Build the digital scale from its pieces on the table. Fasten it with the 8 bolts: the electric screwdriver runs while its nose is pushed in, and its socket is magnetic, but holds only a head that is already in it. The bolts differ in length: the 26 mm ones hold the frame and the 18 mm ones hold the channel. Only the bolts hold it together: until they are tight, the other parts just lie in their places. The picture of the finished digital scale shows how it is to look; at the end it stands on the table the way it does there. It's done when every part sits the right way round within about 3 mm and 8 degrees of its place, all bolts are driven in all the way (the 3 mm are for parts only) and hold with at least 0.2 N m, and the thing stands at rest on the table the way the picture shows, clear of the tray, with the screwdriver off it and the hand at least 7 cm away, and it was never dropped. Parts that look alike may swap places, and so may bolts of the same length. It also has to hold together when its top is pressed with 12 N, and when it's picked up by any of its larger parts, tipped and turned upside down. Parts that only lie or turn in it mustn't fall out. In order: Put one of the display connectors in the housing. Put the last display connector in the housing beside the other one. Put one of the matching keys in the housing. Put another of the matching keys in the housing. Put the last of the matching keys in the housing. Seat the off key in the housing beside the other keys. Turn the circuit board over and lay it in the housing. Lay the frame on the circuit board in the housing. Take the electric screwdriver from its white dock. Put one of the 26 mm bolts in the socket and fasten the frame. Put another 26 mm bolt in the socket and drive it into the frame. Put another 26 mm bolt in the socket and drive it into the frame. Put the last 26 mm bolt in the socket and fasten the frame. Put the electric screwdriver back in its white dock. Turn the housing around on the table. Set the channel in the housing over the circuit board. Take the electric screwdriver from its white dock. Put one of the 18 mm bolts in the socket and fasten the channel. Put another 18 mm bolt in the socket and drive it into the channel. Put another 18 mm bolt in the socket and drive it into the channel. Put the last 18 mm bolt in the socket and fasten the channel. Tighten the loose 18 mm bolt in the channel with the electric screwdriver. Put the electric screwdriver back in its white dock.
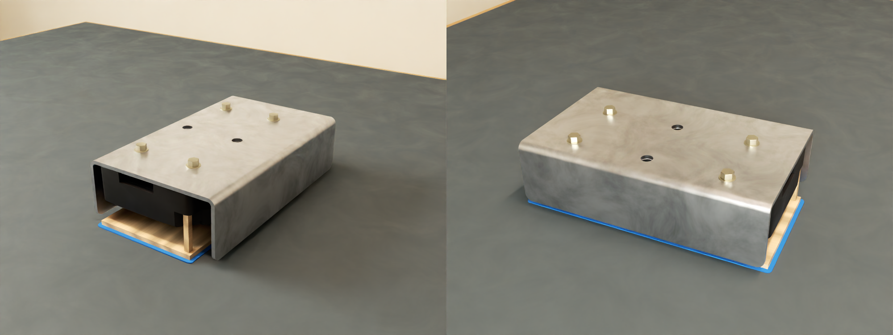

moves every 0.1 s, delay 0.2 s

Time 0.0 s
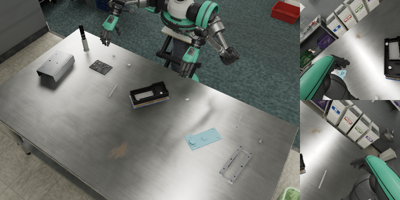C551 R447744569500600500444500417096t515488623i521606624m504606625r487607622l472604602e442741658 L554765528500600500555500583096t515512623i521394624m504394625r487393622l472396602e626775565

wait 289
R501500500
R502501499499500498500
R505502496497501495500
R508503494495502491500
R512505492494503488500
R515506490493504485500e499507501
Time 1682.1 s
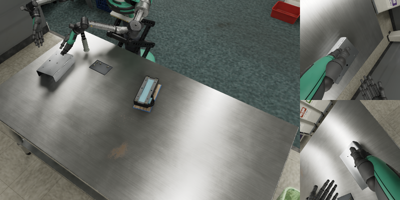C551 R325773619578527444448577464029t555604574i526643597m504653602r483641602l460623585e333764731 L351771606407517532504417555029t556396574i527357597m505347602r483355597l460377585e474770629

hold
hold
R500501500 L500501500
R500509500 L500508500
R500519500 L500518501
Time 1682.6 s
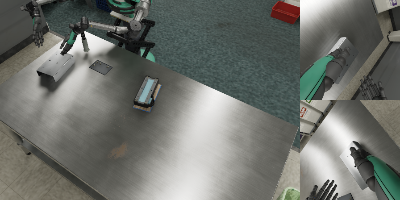C551 R325773619578527444448577464029t555604574i526643597m504653602r483642601l460623585e333764731 L351771606407517532504417555029t556396574i527357597m505347602r483355597l460377585e474770629

R500529500 L500529501
R500535500 L499536500
R500538500 L499538500
R500535501 L500535500
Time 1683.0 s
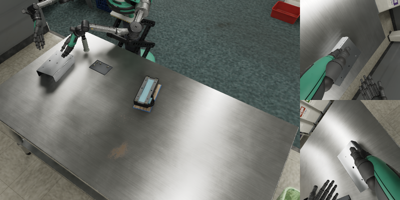C551 R325783619578527444448577464029t555604574i526643597m504653602r483642601l460623585e333770733 L351781607407517532504417555029t556396574i527357597m505347602r483355597l460377585e475776630

R501527501 L501527500e504509502
R500517501 L501518500
R500508500
L500502501
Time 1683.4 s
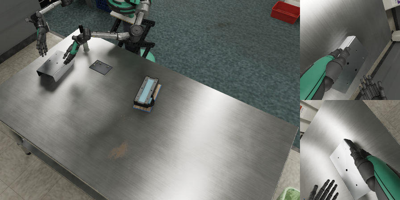C551 R325797619578527444448577464029t555604574i526643597m504653602r483642601l460623585e334776734 L350794606407516532504417555029t556396574i527357597m505347602r483355597l460377585e477780631

hold
hold
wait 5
Rr500499500
Rr499503496
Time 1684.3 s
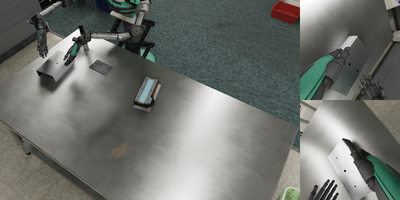C551 R325798619578527444448577464029t555604574i526643597m504653602r483642601l460623585e334776733 L350796606407517532504417555029t556396574i527357597m505347602r483355597l460377585e476781631

hold
hold
hold
Rr500503496
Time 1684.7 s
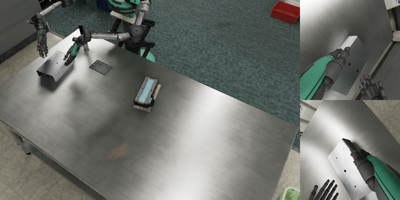C551 R325798619578527444448577464029t555604574i526643597m504653602r483642601l460623585e334776733 L350796606407517532504417555029t556396574i527357597m505347602r483355597l460377585e476781631

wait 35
R501501500 L500500500
R502508500 L500508500
R503517499 L498518500
R502522498 L496523500500499500500
R502523497 L496523501
R504518497e502504498 L495518503
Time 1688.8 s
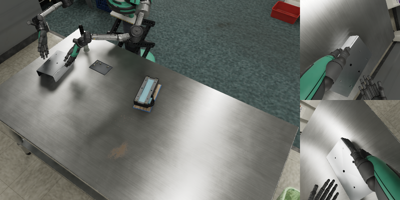C551 R326803618578527444448577464029t555604574i526643597m504653602r483642601l460623585e335778733 L350801606407517532504417555029t556396574i527357597m505347602r483355597l460377585e476783632

R506511498 L494511503
R505505499 L496505502
hold
hold
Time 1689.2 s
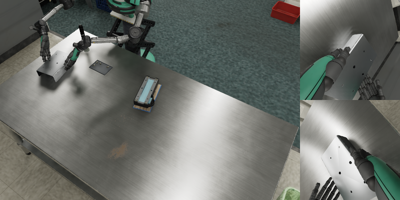C551 R327810617578527444448577464029t555604574i526643597m504653602r483642601l460623585e336780733 L347808607406516531504417555029t556396574i527357597m505347602r483355597l460377585e474786634

hold
hold
Rr500499500
Rr500503496
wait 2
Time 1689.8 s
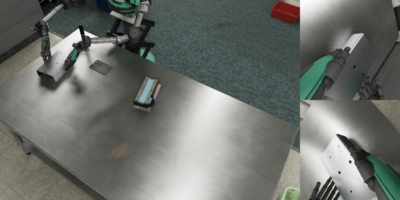C551 R328810617578527444448577464029t555604574i526643597m504653602r483640603l460623585e336780733 L347808607406517531504417555029t556396574i527357597m505347602r483355597l460377585e474786634

hold
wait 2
R503499499 L497500502
R506499498 L494500503
R507500497 L493500504
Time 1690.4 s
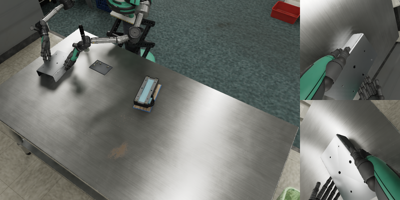C551 R328810617578527444448577464029t555604574i526643597m504653602r483642601l460623585e336780733 L347808607406517531504417555029t556396574i527357597m505347602r483355597l460377585e473786634

R507500497 L494500503
R508500496r499502497 L494500503m500501501
R508500496r499501497 L493499504m500501502
R510500495r499501498 L492499505m500501502
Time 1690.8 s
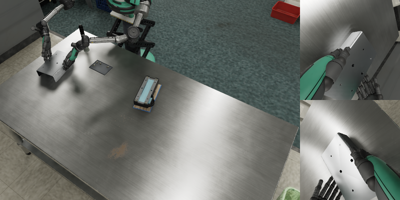C551 R330810616578528443447577464030t555604574i527643597m504654601r483644599l460623585e336780733 L344808608406517531503417556030t556396574i527356596m505345600r483355597l460377585e471785635

R511500495m500498503r499500498 L491499505i500501502
Rm500497504r499497502 L492499505m500504505
R508500496r499498500 Li500503504r500503503
Ri501497504m500497504 Li500504505m500506507r500503504
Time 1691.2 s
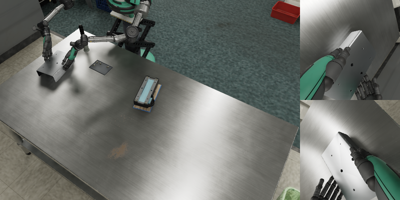C551 R331810615576530443445576466032t555604574i526646594m504657598r483647595l460623585e336780733 L343808609406519529501417556033t556396574i527354593m504342596r482352594l460377585e469785635

Rm501496505 Lm500507508r500504505
Ri501496505r499499499 Li501504505m500507509r501505505
R507500497i501495506r500497502 Li501505505m500507509r501504505
R508500496m500494507 L494499505m500509510r501505505
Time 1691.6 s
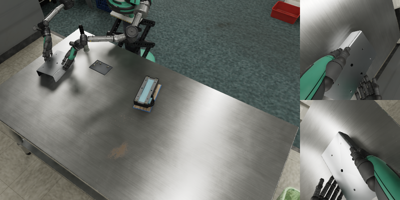C551 R332810615576530443445576466033t555604574i527646593m504657598r482647593l460623584e336780733 L343808609406520529500417556032t556396574i526354594m504343597r482353595l460377585e469785635

R510500496i501494507r500497504l499499501 L492499506m500510510r501505506
R511499495m500493508r500497504 L491499507i501504505m500510510
Ri500493508m500492509r500497505 L491498508i501504505
Rm501491510l500498502 Lm501508510r501505506
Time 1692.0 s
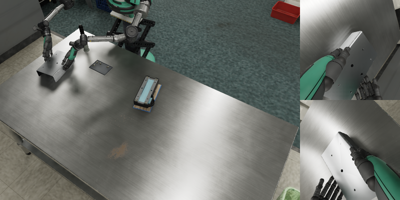C551 R332810615576530442444576466033t555604574i527646594m504657597r482646593l460624584e336780733 L343809609406521528499418557031t556396574i526356595m504344598r482354596l460377585e468784635

Ri500492509m501490511r501496506 Li501505506r501506506
Rm501489511 Lm501510511r501506507
Ri500491509m501489512 Li501506506
R512498496i500491509m501489511r501496505 Li501505506m501511511r501507507
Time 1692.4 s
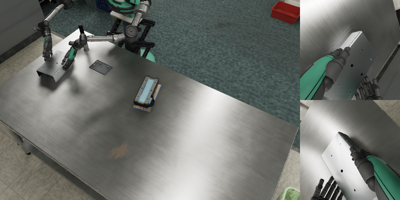C551 R332810615575531442444576467032t555604574i527645594m504656599r482646594l460623585e336780733 L342809609406522527498418557032t556396574i527355595m504344599r482354596l460377585e468784635

R512491496i500491509r501496506 L493490508i501506506m501512513
R512483496m500488512 L493482508m501512513e499496499
R512476496i500491509r501495506l500499501 L492474509m501513513
R513474497i501491510 L493471510r501507508
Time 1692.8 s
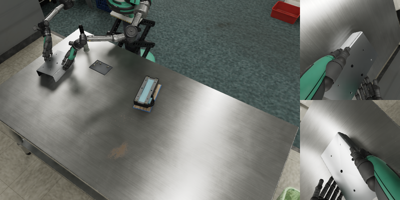C551 R331809615575531442444576467031t555604574i527644595m504655600r482646596l460622586e335779733 L342807608406522527497418557031t556396574i527356596m504345600r482355597l460377585e468783634

R513474497 L493471510
R512474496m501488512r501495506l500501499 L492471509m500513513
R512474496m501488512 L491472509i501505506m501514514
R512474496m501488513r500494506 L491472509
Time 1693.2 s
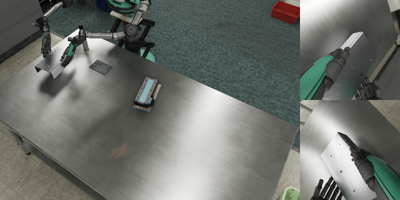C551 R331799615575531442443576467030t555604574i527644596m504654600r482646597l460622586e334775733 L343798608406522527497418557030t556396574i527357597m504345600r482355597l460377585e468779633

R512475496i500491509m500487513r500496505 L491473509m501514514
R513478496r500495505 L492476510
R513486496 L492483510i501505505m501515514
R513493496r501494506 Lm501515515r501507507
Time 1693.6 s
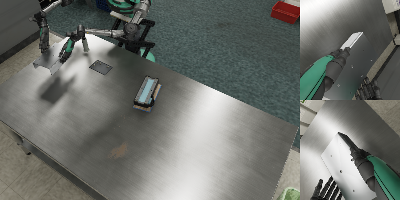C551 R331790615575531441443576468030t555604574i527643597m504654601r482645597l460623585e334772732 L342789608406522527497418557030t556396574i527357597m504345600r482355597l460377585e467775632

Rr501495505
Lm501515515
hold
Rr501496504
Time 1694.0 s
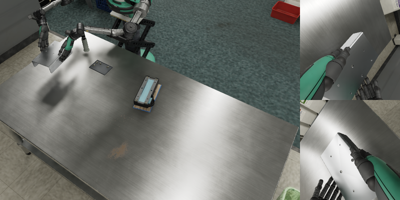C551 R331788615575531442443576468029t555604574i527643597m504653602r482644598l460623585e334771732 L342787608406522527497418557030t556396574i527357597m504345601r482355598l460377585e467775632

Lm501515514
Ri501492508 Lm501516515
Lm501515514
Ri501493507 Lm501516515
Rm501487513 Lr501506506
Lm501517515
Rm501487513 Li500504504
hold
Rr500496505
hold
Ri500493508 Lm501517515
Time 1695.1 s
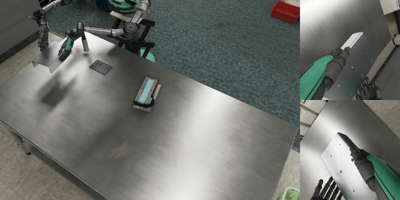C551 R331788615575531441443576468030t555604574i527643597m505654601r483645597l460623585e334771732 L342787608406522527497418557029t556396574i527357597m504346601r482356598l460377585e467775632

Lr501505506
Ri500492508 Lm501517516
Ri500494507
Ri500494506m500486513 Lr501505505
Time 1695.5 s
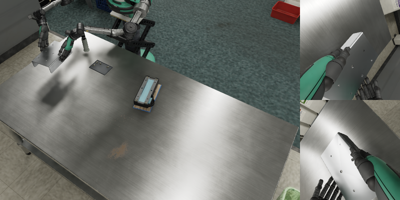C551 R331788615575531442443576468030t555604574i527644597m505654601r482645597l460623585e334771732 L342787608406522527497418557029t556396574i527357597m504346601r482355598l460377585e467775632

L492494509i500503504r501504505
Ri500492508m501485514
Ri500494506 Lm501518517r501504505
Ri501494505 Li501504504m501519517r501505506
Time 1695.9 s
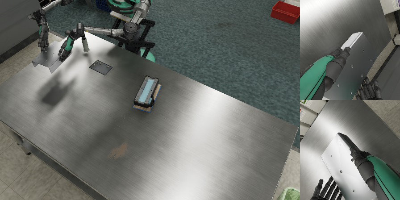C551 R331788615575531441443576468029t555604574i526642598m504653602r482644598l460623585e334771732 L342787608406522527497418557030t556396574i527356596m504345600r482354597l460377585e467775632

Ri501494505 Li501503504m501519518r501505505
Ri501495504 Li501504504m501520518r502505506
Ri500496503r500497503 Li501503504r502505504
Ri500497502 Li501505505
Ri500498501 Li501504504m502520517
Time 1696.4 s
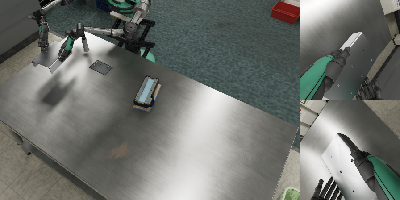C551 R331788615575531441443576468029t555604574i527642599m505653602r482644598l460623585e334771732 L342787608406522527497418557030t556396574i526356597m504346601r482355598l460377585e467775632

Ri500499500m500487512 Li501505505r502504503
Ri501499499 Li501503502r502503502
Ri501500498 Li501502502r501503501
Ri501500498m501486514 Lr501502500
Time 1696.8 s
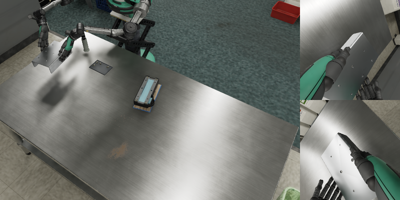C551 R331788615575531441443575468030t555604574i527644597m504654601r482645597l460623585e334771732 L342787608407523527497418557028t556396574i527358599m504347603r483357600l460377585e467775632

Ri501500498 Lr501501499
Ri501501496m501485515 Li500502502m501519517r501503501
Rr501495505 Lr500502500
R513496495i502502495m502484516 L494495509i499502502r500502501
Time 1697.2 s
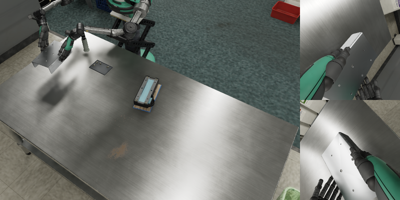C551 R331788615575531442443576468031t555604574i527645595m504655600r482646596l460623585e334772732 L342787608406522528497418557029t556396574i528357597m505346601r483356597l460377585e466775632

R518495492496494495500i501500497r502494506e504500491 L499493506502502505500m501520518r500501501
R524493487496493495500i500499502m503482517 L505492502501500504500i499502502r500502503
R528493483496492495500i499498505m504481518r503494507 L511493498501499505500e514501495
R531495481497491496500i499498505m504480518 L513495496502499505500m501521519r499502504
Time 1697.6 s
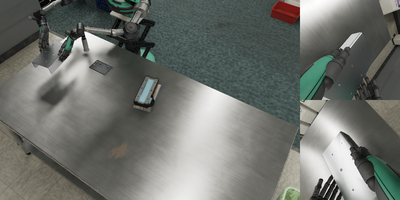C551 R333788614577530443445576466033t555604574i528647590m502656598r481646595l460623585e335770730 L344786607406522526496418557030t556396574i527357597m505345600r483356595l460377585e469774632

R530495481497492496500m504480518r503494507 L511495496502499505500i499502503
R528494484497493496500m504480518r503494507 L508494497502500506500m501522519r499503504
R522495490i499498503m504480518r502493507 L502495502i499502503m501522520
R515496495496495495500r502493507 Lm501523520
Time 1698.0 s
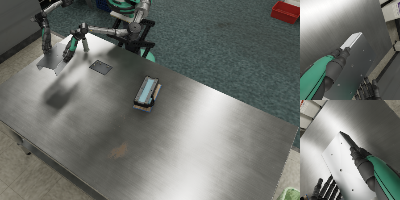C551 R341788608580530448447577463031t555604574i528646594m504655600r482646596l460623585e338770723 L352786602405524519491418557030t556396574i527356597m504345600r483355596l460377585e476774629

Ri499497504m503479519 Li499502502r499505507
Ri499496505r502493508 Lm501523520
R514495496497496496500r502493508 Lm501524520r499504505
Ri498496505 Lr500503504
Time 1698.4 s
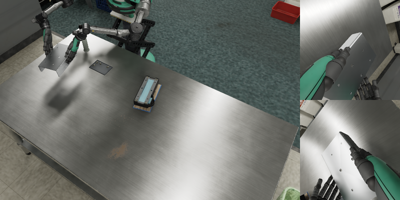C551 R342788607581530449448577462031t555604574i527645595m504654601r483645597l460623585e338770723 L353786601405523518491418557030t556396574i526357597m504346601r482355597l460377585e477774629

Rm503479518 Li500502502m502524520r500503503
Ri499497503r502494507 Lr500502502 B499503500
Ri499496504 Lr500504504 B498507500
Rm503479518r502494506 Lm502524520r500503503 B497512500
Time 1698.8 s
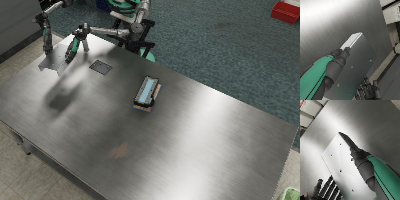C551 R342788607580530449447576462030t555604574i527644596m504654601r483645598l460623585e339770723 L354786600405524518490418557030t556396574i526357597m504346601r482355598l460377585e477774629

Rr502492508 Li501501502 B496518500
Rr502493507 Li501501501r500502502 B495523500
Rm503479518r501494506 B493528500
Li501501500r500502501 B492533500
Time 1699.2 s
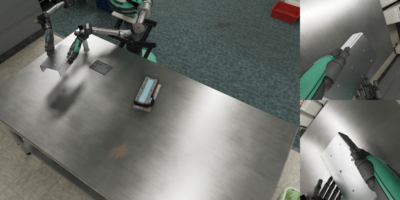C551 R348788605580530449447576462030t555604574i527644596m505653602r483644598l460623585e346770720 L360786598405524518490418557029t556396574i526357597m504347602r482356598l460377585e484774626

Li500501501 B491537499
Lr500502501 B490541500
Rr501495505 Lr501502500 B489545500
Ri498496504 Lr501501499 B489549500
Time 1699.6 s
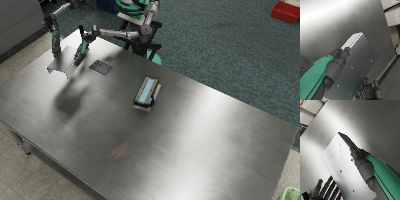C551 R362788599580530449447576462030t555604574i527644597m505653602r483644598l460623585e361770714 L374786593405524518490418557029t556396574i527357597m504347602r482356598l460377585e499774621

Lr500501499 B488552500
Lm502524520r500501499 B487555499
Lr500499497 B486557499
Ri499496505 Lr500501502 B486559500
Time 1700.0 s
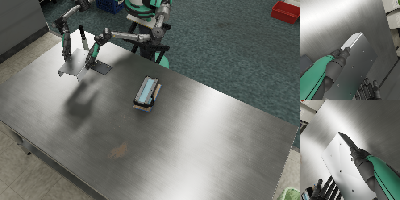C551 R383788591580530449447576462029t555604574i527643597m504653602r482644598l460623585e383770706 L395786584405524518490418557030t556396574i527357597m504346601r483355596l460377585e521774612

R514496497 Lm501525521r500499500 B485560500
Rr501496504 Lr500499501 B485562500
Lm501526521r500501503 B485562500
Ri499496504m503480518 Lm501526522 B485562499
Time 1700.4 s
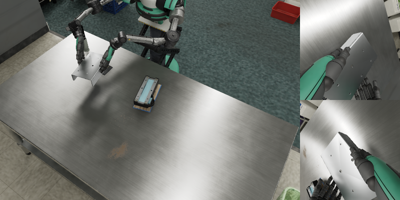C551 R408788582580530449447576463029t555604574i527643597m504653602r482644598l460623585e409770696 L420786575405524518491418557030t556396574i527356596m505346601r483354595l460377585e546774603

B485562500
Lm501527522r500501502 B485562500
Rm503480517 Li500502503r500502502 B486560500
Rm503481517 B486558499
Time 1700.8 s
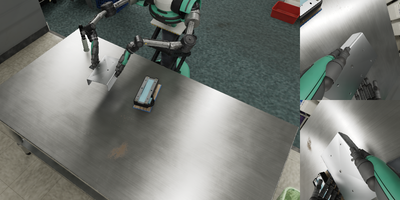C551 R435788572580530449447576462029t555604574i526643597m504653602r483644598l460623585e435770686 L446786565405524518491418557030t556396574i527356596m505345600r482354596l460377585e573774593

Rr501497504 Lm501528522 B486556500
Lr500503503 B487554500
Rm503481517 Li499502502m501528522 B488551500
Rm503481517r501497503 Li499502502 B489548499
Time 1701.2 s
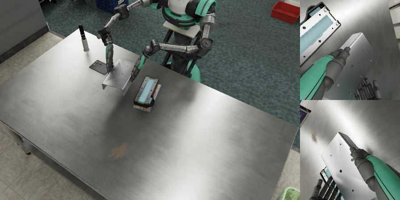C551 R459788562580530448447576463030t555604574i526644596m504654602r483645598l460623585e459770677 L471786556405524518491418557030t556396574i527357597m505346601r482354596l460377585e596774583

B489544500
Li500501501 B490540500
Ri500496505m503481516 Lr500502503 B491536500
B493532500
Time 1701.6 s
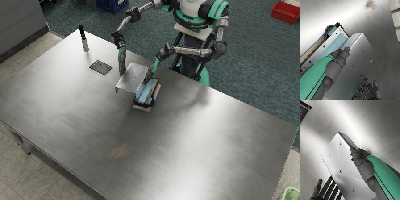C551 R479788555580530448447576463030t555604574i526644596m504654602r483645598l460623585e477770670 L490786548405524518491418557029t556396574i527357597m504347602r482355597l460377585e615774576

Li500501501 B494527500
Rm503480517r500497504 Lr500502502 B495521500
B496516500
Rm503480518 B497511500
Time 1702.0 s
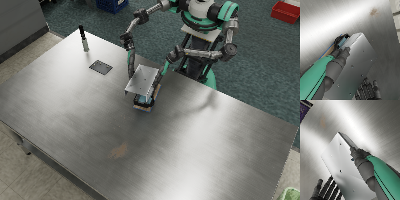C551 R491788550580530448447576463030t555604574i527644596m504654601r483645597l460623585e489770666 L503786543405524519491418557029t556396574i527357597m504347602r482355597l460377585e627774572

Rr500496504 B498506499
Rr500495505
Rm503479518r500496504
Rr500497503
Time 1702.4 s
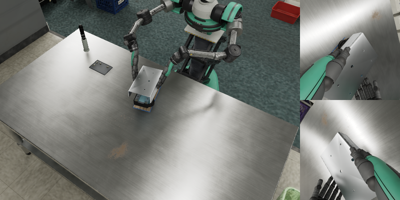C551 R495787549580530448447576463030t555604574i527644596m504654601r483645597l460623585e492770665 L507786542405524519491418557029t556396574i527357597m504347602r482355597l460377585e630774571

hold
Ri500496504 Li500500501
hold
Ri500496505m503479518
